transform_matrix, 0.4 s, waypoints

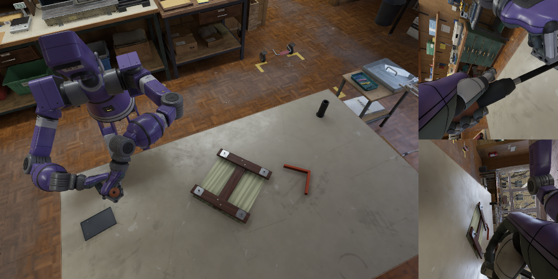R 549 -34 179, 62 44 -65, -46 87 16, 0, tips 18 40 106, 19 52 108, 6 44 64, -10 42 57. L 665 -1 278, 58 15 -80, -20 98 3, 0, tips 65 -96 79, 21 -30 71, 5 -26 64, -11 -25 57. Base. Camera 1136 202 1119, -58 19 -79, 37 93 -5
right matrix: -0.639 -0.460 0.616 0.549 -0.203 0.874 0.442 -0.034 -0.742 0.158 -0.651 0.179; gripper: 0.000; thumb: 0.018 0.040 0.106; index: 0.019 0.052 0.108; middle: 0.006 0.044 0.064; ring: -0.010 0.042 0.057
left matrix: -0.791 -0.205 0.576 0.665 -0.145 0.978 0.148 -0.001 -0.594 0.033 -0.804 0.278; gripper: 0.000; thumb: 0.065 -0.096 0.079; index: 0.021 -0.030 0.071; middle: 0.005 -0.026 0.064; ring: -0.011 -0.025 0.057
base: 0.000 0.000 0.000

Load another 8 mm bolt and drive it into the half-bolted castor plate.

right matrix: -0.627 -0.574 0.527 0.547 -0.225 0.780 0.583 -0.034 -0.746 0.247 -0.618 0.181; thumb: 0.017 0.042 0.105; index: 0.020 0.049 0.106; ring: -0.010 0.042 0.058
left matrix: -0.795 -0.059 0.604 0.666 -0.084 0.996 -0.014 -0.011 -0.601 -0.062 -0.797 0.279; thumb: 0.064 -0.096 0.080; index: 0.021 -0.030 0.069; middle: 0.006 -0.029 0.061; ring: -0.012 -0.027 0.053
